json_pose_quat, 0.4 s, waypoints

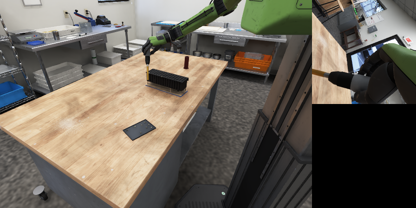R 433 -590 297, 62 -23 -75, 70 60 39, 27, tips 14 23 124, 24 65 126, 6 64 125, -10 43 55. Base. Camera 346 473 606, 3 -84 -54, -100 -3 0
{"arm": {"position": [0.433, -0.590, 0.297], "rotation": [0.351, 0.444, 0.823, 0.049], "gripper": 0.027, "thumb": [0.014, 0.023, 0.124], "index": [0.024, 0.065, 0.126], "middle": [0.006, 0.064, 0.125], "ring": [-0.010, 0.043, 0.055]}, "base": [0.000, 0.000, 0.000]}

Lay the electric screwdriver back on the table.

{"arm": {"position": [0.451, -0.562, 0.307], "rotation": [0.355, 0.430, 0.828, 0.056], "gripper": 0.012, "thumb": [0.018, 0.046, 0.118], "index": [0.022, 0.052, 0.122], "middle": [0.006, 0.056, 0.122], "ring": [-0.010, 0.043, 0.056]}, "base": [0.000, 0.000, 0.221]}
